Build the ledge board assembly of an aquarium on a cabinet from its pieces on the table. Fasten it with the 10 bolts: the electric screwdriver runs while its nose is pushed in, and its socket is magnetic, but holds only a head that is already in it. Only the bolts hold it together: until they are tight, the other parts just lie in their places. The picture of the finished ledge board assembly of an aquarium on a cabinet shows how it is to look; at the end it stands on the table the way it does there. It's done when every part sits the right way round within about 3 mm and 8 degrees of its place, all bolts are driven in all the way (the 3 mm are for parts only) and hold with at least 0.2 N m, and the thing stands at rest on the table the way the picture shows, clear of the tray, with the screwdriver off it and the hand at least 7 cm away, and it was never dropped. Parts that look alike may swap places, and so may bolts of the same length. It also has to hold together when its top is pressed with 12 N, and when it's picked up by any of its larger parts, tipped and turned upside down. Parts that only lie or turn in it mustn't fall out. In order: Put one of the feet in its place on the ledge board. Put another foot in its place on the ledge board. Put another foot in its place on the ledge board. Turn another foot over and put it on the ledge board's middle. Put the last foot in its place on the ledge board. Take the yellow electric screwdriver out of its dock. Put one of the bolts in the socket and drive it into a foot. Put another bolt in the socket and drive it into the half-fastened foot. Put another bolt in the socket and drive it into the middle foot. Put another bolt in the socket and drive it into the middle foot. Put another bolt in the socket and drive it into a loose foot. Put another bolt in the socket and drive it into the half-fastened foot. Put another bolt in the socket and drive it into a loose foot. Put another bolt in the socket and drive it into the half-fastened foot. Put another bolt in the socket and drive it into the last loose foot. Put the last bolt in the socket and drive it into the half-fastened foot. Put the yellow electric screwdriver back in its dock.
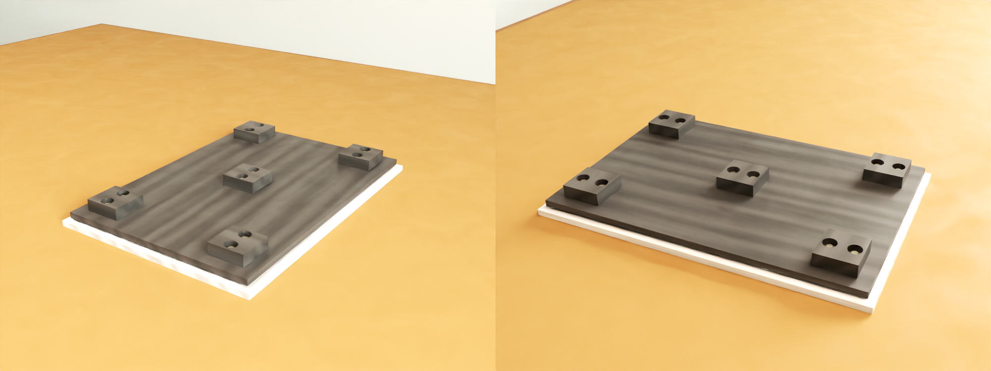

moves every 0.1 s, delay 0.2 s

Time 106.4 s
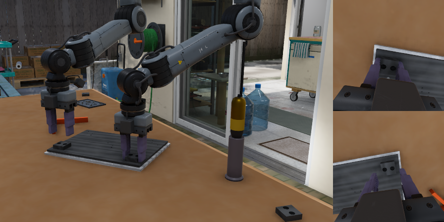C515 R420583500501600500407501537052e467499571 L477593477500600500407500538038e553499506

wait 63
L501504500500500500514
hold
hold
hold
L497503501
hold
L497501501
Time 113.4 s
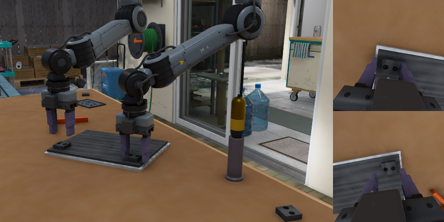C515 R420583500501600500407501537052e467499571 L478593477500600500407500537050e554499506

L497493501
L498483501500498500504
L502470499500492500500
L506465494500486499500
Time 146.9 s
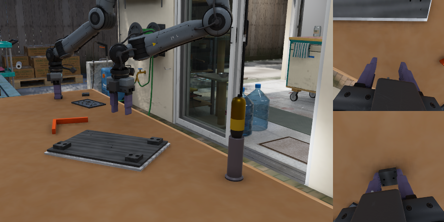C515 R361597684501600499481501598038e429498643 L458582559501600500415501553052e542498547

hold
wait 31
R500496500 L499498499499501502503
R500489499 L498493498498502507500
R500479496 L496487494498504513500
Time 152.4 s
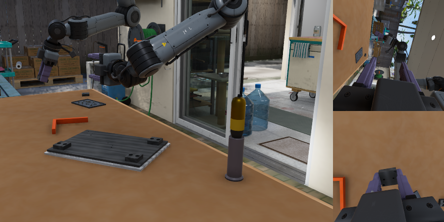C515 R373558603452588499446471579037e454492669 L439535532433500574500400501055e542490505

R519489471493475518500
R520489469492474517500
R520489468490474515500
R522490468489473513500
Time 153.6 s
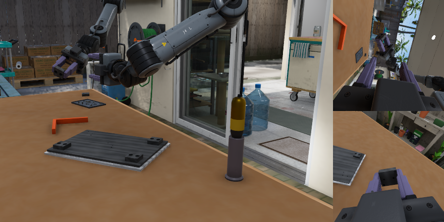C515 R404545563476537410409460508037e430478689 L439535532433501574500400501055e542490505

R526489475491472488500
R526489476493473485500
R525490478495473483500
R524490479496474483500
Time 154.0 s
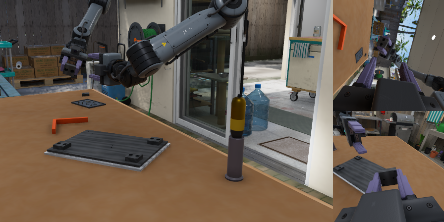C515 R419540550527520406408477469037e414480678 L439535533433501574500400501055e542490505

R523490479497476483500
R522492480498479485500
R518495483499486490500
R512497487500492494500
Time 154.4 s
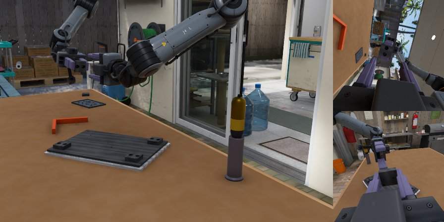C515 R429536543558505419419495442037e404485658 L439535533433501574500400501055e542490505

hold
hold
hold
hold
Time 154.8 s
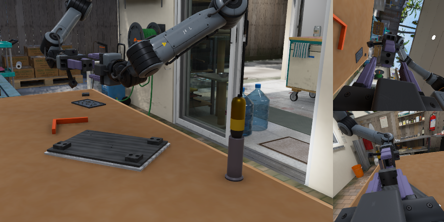C515 R434535539567500426426500433037e402486651 L439535532433501574500400501055e542490505

hold
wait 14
L499500501
L494501506
L489501512500501500500
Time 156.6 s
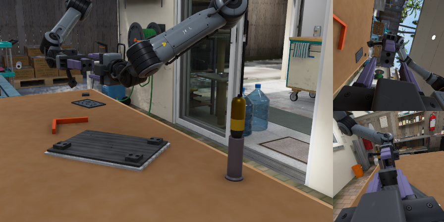C515 R433535539567500425425500433037e402486651 L439535533433501574500400501055e542490505

L488501513
R500500500 L489502511
L491501509
L492501507
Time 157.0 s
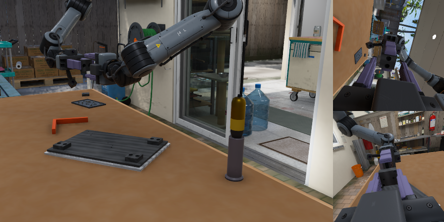C515 R433535539567500425425500433037e402486651 L433536538434500575500400501055e538491507

L495500504
hold
hold
L501500500500500500460
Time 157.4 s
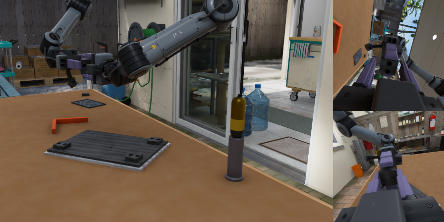C515 R433535539567500425425500433037e402486651 L432536540434501575500400501055e537492508

L500500500500500500460
L500500500500500500460
hold
L500500500500500500460
L500500500500500500462
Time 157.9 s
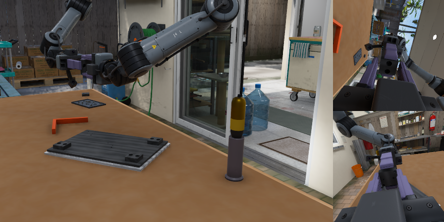C515 R433535539567500425425500433037e402486651 L432536540434501575500400501038e537492508

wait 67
R500500500500500500518
hold
hold
hold
hold
hold
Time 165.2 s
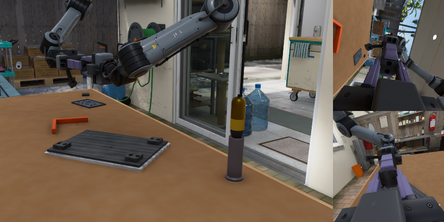C515 R433535539567500425425500433056e402486651 L432536540434501575500400501037e537492508

hold
R495500505500501501500 L500501494499498497500
R488499511499503503500 L499504486497495494500
R479501521498508508500 L490511483494491490500
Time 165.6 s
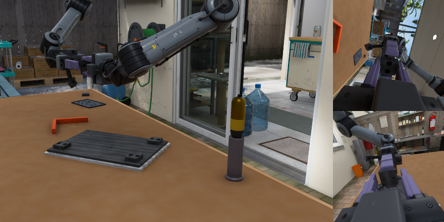C515 R432535539566501425425500434055e402485652 L432536539433502574498400501037e538492508

R471505529497514512500 L478519481491486485500
R468508532496519515500 L474523479492482481500
R468509528496523517500 L479524474493479479500
R469510524497525518500 L485525470494478478500
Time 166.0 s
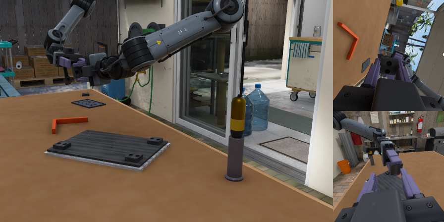C515 R421537551549507413415484450055e406481669 L424543530423525559476403510037e541493513

R468510524498526517500 L489525468496477479500
R465510526500528516500 L494524468498477480500
R465510527503529514500e534495524 L502523470500477480500
R466509528505529512500 L510522471501476480500
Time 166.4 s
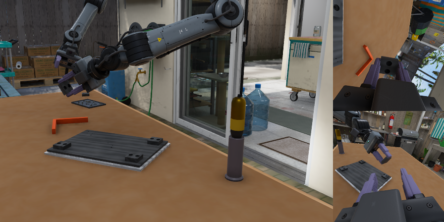C515 R406541562510514401410459485055e419477685 L419554517421554529444417502037e541495520

R464508529506530510500 L515521472502476480500
R464509532507530507500 L520521475503476481500e501502510
R465511534509530505500 L524521477504476481500
R466512535510531502500 L527521482505476481500
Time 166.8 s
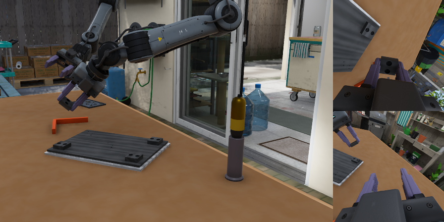C515 R390545576465521409418446519055e434476692 L425563505434575505426437475037e542497525

R467511535511531499500 L529520487506476482500
R467511536511529495500 L532520489506476482500
R467512537511529493500 L534519492507476482500
R468514538511529490500 L536519496508476482500
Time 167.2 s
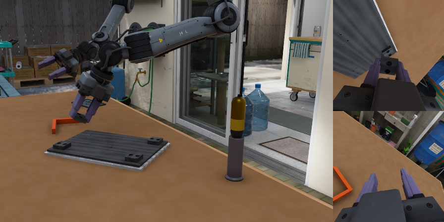C515 R375550592430535438432441543055e449479690 L438572498459591492427462443037e541498531

R471515537511528488500 L537519501508476483500
R473515536510526485500 L535521509508477484500
R476514535508524482500 L532523515508479485500
R483512536506523480500 L524520515506484488500
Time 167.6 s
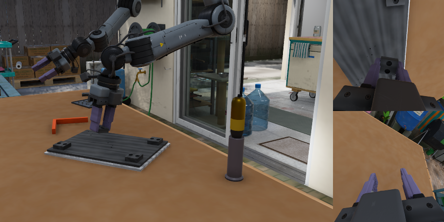C515 R362556609421556477443444560055e455484683 L454580498486599494447487416037e538499538

R491511535505522478500 L516515511505489492500
R503511536502521476500 L509509506503494495500
R513511537498520476500
R518512538495519476500e530510472
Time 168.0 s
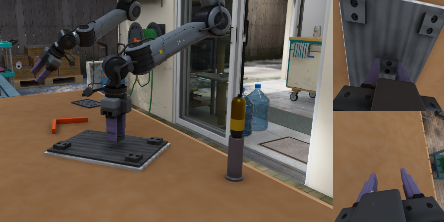C515 R358561626441580505449458575055e455487678 L462587503500600500463500407037e536499541

R519512536493518476500
R521512536492516478500e523520436
R521511539492515479500e503519435
R522510544493513481500 Le502500497
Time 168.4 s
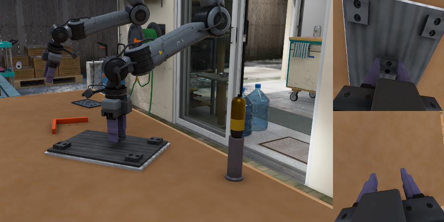C515 R368567645479597507463486592055e467493658 L462587503501600500463500407037e536499541

R521508546494511485500
R520509544496508489500
R516510545498504494500
R514511548e490501512
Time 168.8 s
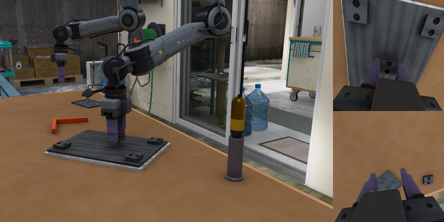C515 R378571661499600500475500597055e460498636 L462587503501600500463500407037e536499540

R515512548500500499500
R517511549
R516509548
R516511546
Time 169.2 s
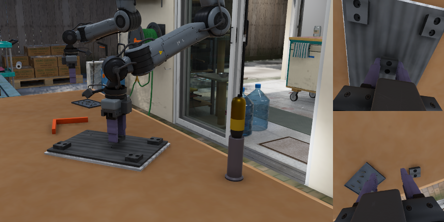C515 R386577685501600499476501597055e456499642 L462587503501600500463500407037e536499540

R516516542
R512518531
R506518517
R501514506
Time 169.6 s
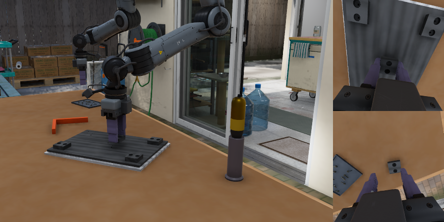C515 R392583700501600499476502597055e456497654 L462587503501600500463500407037e536499540

R500506501
R500501500
hold
hold
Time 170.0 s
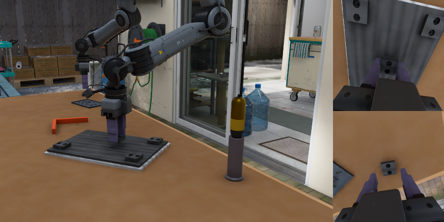C515 R392587702501600499476501597055e456496656 L462587503501600500463500407037e536499540

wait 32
R500501500
R500507501 L496502502
R500513502 L491504504
R499516501 L486506506
R499517500 L485507506
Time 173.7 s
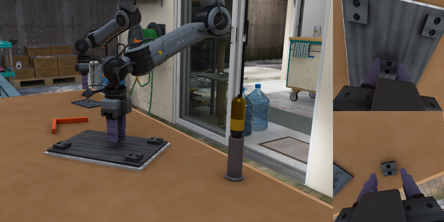C515 R392590702501600499476501597055e455496658 L460588504501600500462500407037e535499540

R499515500 L490507504
R500512500 L496507502
R501507500 L500506501
L501503501
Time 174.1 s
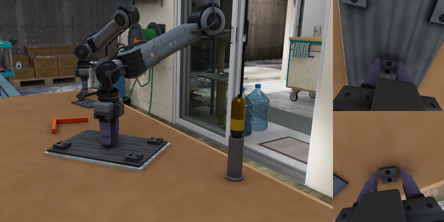C515 R392596702501600499476501597055e453495660 L456591506501600500463500407037e531500538

L500501500
L500501500
L500501499
hold
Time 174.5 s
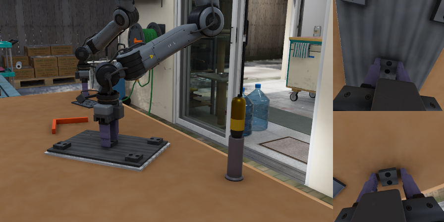C515 R392597702501600499476501597055e453495661 L456592506501600500463500407037e530500538

L500500498
L502500498
L502500499
L503500500
L502501500
L500502500
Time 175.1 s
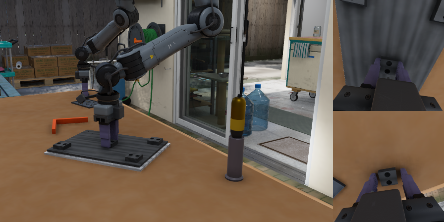C515 R392597702501600499476501597055e453495661 L456592506500600500463500407037e531500538

hold
hold
hold
R500500500501500500460
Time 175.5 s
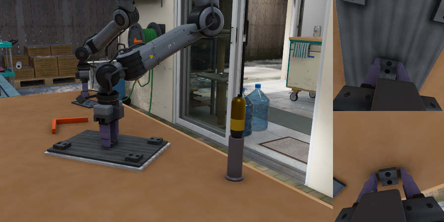C515 R392597702501600499476501597055e453495661 L456592506501600500463500407037e530500538

R500500500501500500460
R500500500500500500460
hold
R500500500500500500460
R500500500500500500490
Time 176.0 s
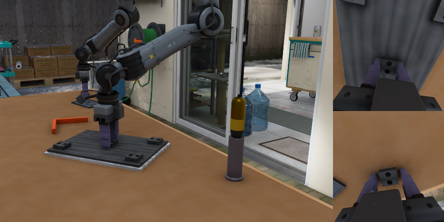C515 R392597702501600500476501597038e453495660 L456592506501600500463500407037e530500538

R500500500500500500490
R500500500500500500490
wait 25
L500502500500500500514
hold
hold
hold
hold
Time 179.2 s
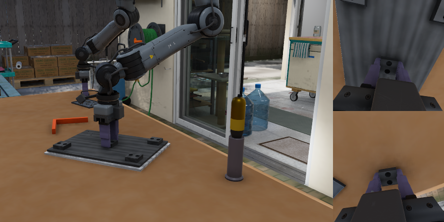C515 R392597702501600500476501597038e454495660 L456592506501600500463500407041e530500538

hold
hold
R500494500 L500496500
R500486499 L500490500
R501474499500497500500 L503481497
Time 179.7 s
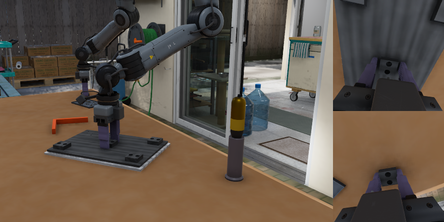C515 R392596702501600500476501597038e454495660 L456592506501600500463500407051e530500538

R502462498499492500500 L509473491
R503466486499486500500 L515475484
R502481465500481500500 L519484478
R502492450500480500500 L519491477
